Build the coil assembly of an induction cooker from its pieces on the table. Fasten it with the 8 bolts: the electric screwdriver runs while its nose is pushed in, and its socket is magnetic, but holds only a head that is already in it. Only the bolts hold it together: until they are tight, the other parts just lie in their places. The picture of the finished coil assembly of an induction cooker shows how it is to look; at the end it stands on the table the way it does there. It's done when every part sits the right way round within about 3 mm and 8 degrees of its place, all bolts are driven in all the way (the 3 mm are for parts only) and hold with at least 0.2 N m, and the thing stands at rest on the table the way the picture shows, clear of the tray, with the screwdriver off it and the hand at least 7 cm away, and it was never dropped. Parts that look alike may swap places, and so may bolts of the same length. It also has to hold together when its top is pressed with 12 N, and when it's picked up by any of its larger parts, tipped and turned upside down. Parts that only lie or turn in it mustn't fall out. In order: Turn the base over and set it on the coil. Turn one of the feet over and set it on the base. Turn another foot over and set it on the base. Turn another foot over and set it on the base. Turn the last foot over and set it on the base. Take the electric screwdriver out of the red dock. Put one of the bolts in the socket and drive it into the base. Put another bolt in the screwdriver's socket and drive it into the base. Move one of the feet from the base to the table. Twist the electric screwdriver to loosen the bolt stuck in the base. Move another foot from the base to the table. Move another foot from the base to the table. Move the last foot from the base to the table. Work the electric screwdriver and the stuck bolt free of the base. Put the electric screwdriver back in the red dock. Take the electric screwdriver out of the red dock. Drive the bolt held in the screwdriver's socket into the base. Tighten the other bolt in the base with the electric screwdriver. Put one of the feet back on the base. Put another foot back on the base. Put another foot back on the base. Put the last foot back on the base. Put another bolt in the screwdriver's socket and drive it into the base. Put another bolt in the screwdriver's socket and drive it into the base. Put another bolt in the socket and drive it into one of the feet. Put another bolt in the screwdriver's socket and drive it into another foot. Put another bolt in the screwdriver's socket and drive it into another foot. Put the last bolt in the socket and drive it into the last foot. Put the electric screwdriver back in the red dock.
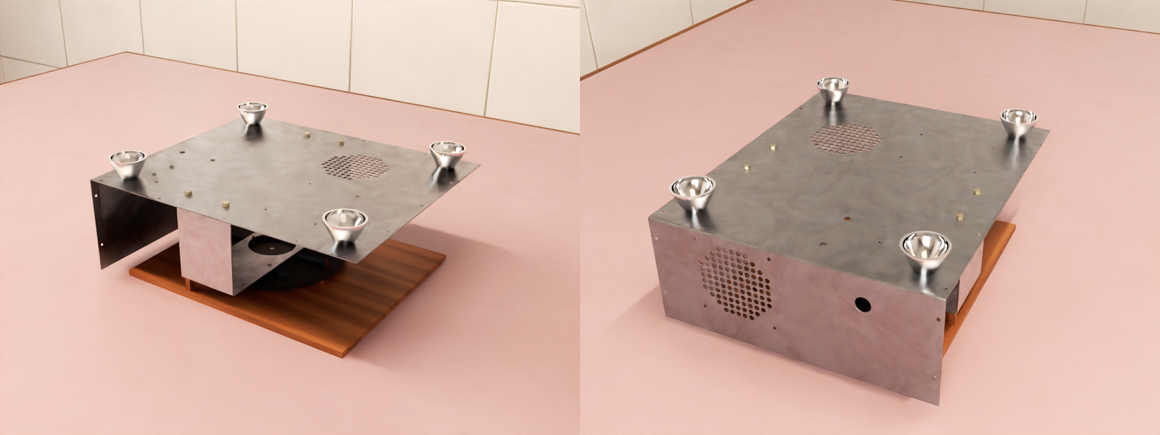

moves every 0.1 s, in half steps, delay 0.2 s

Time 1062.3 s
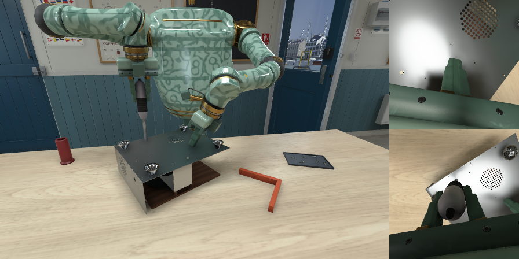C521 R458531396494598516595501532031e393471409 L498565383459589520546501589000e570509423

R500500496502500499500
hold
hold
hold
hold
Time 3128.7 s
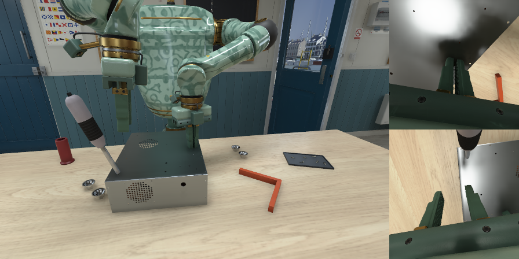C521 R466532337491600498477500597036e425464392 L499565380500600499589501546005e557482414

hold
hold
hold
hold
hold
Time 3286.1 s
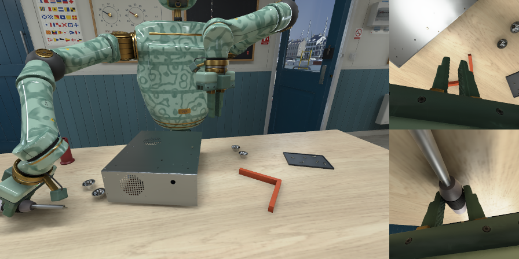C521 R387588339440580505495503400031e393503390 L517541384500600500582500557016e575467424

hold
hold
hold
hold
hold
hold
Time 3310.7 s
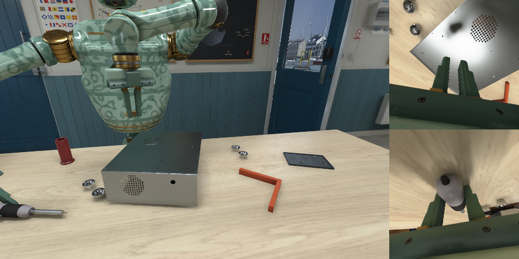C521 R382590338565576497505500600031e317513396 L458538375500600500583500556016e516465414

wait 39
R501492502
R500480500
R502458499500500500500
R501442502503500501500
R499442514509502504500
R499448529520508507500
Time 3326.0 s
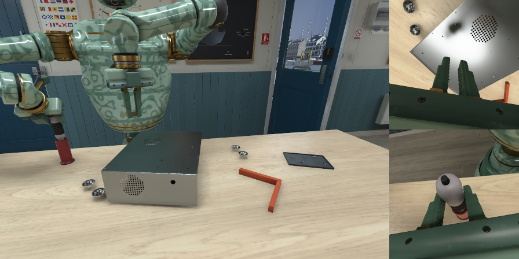C521 R375551406476564573595500531052e322495387 L458538375500600500583500556016e516465414

R498498501
R498496501
R500486500
R500472500
R500454500
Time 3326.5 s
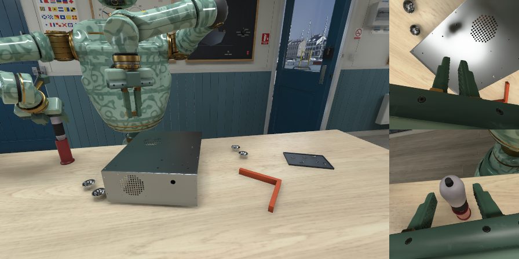C521 R375549405476564573595500531060e322495387 L458538375500600500583500556016e516465414

R498438501
R498430501
R498430501
R500434500
R500440500
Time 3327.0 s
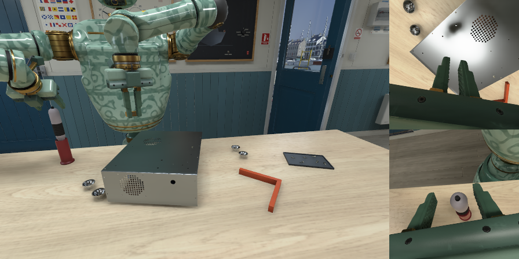C521 R375532405476565572595501531060e320487388 L458538375500600500583500556016e516465414

R501456502
R501474502
R501488502
hold
R500498500
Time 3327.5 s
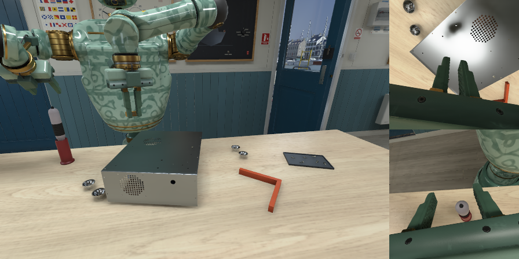C521 R375524405476564573595501531060e319483388 L458538375500600500583500556016e516465414

hold
hold
hold
hold
hold
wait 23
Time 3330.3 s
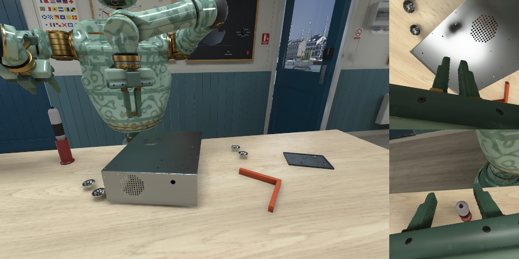C521 R375524405476564573595501531060e319483388 L458538375500600500583500556016e516465414

hold
hold
hold
hold
hold
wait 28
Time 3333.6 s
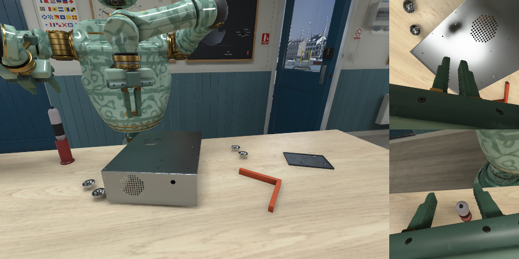C521 R375524405476564573595501531060e319483388 L458538375500600500583500556016e516465414

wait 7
R500496504 L501494502
R501484506499500498500 L499480503e496478505
R500466504e500470507 L499464503e492456510
R499452503e503454510 L499452503e489446513
R499450503e505448509 L499448503e490446511
R500456500e505452509 L500456500e492452510
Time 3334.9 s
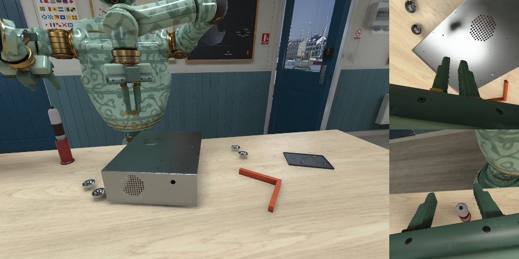C521 R375516406476565572595500531060e319477389 L458530375500600499583500556016e515456416

R500466500 L499468498
R500482500e504480502 L500484500
hold
hold
hold
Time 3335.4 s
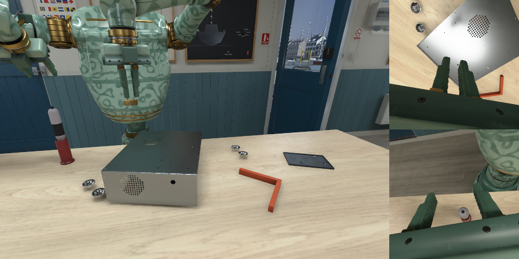C521 R375509405476565572595500531060e320468390 L458523374500600500583500556016e513448418

hold
R500498500
hold
hold
hold
L500502504500502500484
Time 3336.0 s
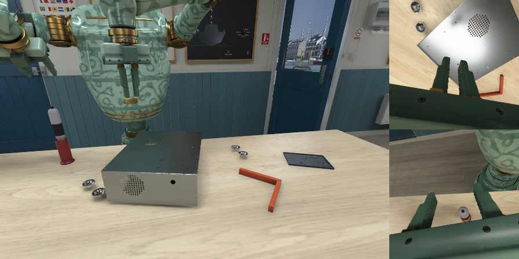C521 R375509405476565572595500531060e320468390 L458523375500600500583500556016e513449418

L500506512500504500500
L500516523500508500500
L502526538500514500500
L502536555500522500500
L502546573500528500500
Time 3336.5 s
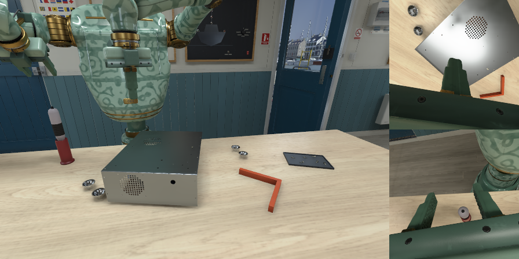C521 R375509405476565572595500531060e320468390 L458527379500600500586500551000e516450418

L503554582500530500500
L503556580500532500500
L501558576500532500500
L502558578502532499500
L503556580502532499500
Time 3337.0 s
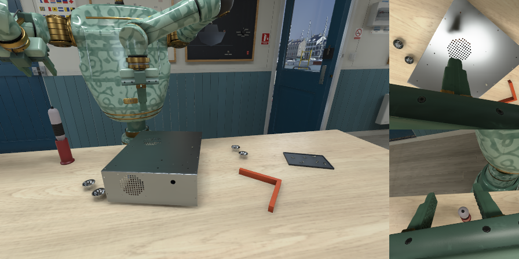C521 R375509405476565572595500531060e320468390 L459544402500600499598500521000e522458420

L506556576500532500500
L503554568501528502500
L502546557501522502500
L500538539500516500500
L499528522
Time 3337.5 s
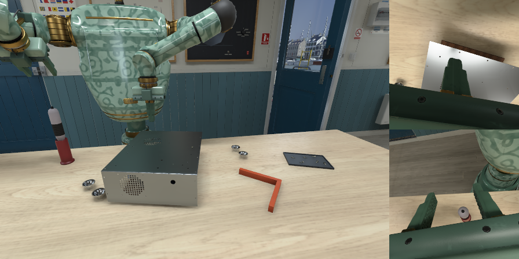C521 R375509405476565572595500531060e320468390 L459557419499600500600501496000e524469420

L499520510
hold
hold
hold
hold
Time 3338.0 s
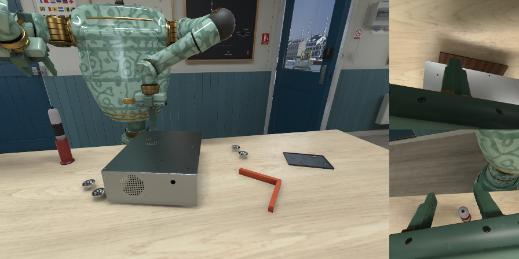C521 R375509405476565572595500531060e320468390 L459562422500600500600500493000e523473419

hold
L500500500
hold
hold
hold
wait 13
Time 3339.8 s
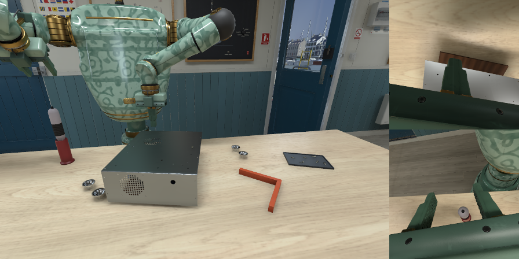C521 R375509405476565572595500531060e320468390 L459562422500600500600500493000e523473419

hold
hold
hold
hold
hold
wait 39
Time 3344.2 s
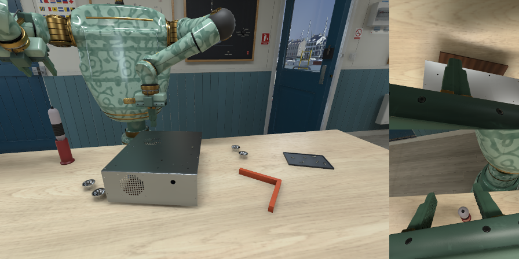C521 R375509405476565572595500531060e320468390 L459562422500600500600500493000e523473419

hold
hold
hold
hold
hold
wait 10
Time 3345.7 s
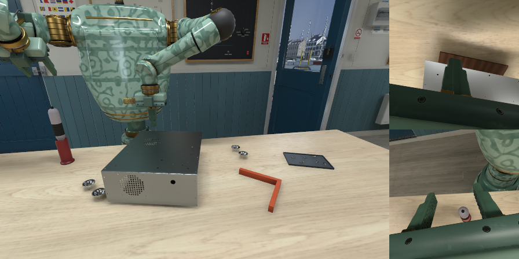C521 R375509405476565572595500531060e320468390 L459562422500600500600500493000e523473419

L498502501
L499506503
L499512503
L499516503
L498518501
L500518500
L500512500
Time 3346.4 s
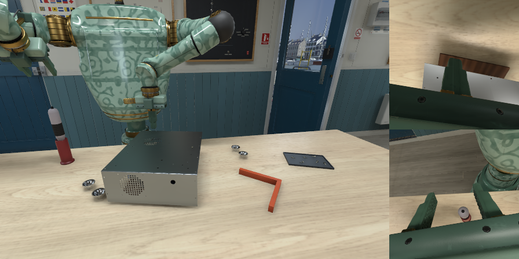C521 R375509405476565572595500531060e320468390 L459566422500600500600500493000e523476419

L500506500
hold
hold
hold
hold
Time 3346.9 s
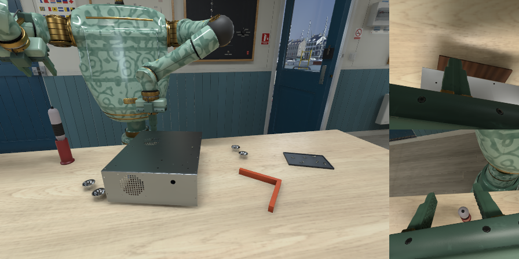C521 R375509405476565572595500531060e320468390 L459567422500600500600500493000e523478419

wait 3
L500498500
L499498498
hold
L501500497
L501500497
hold
hold
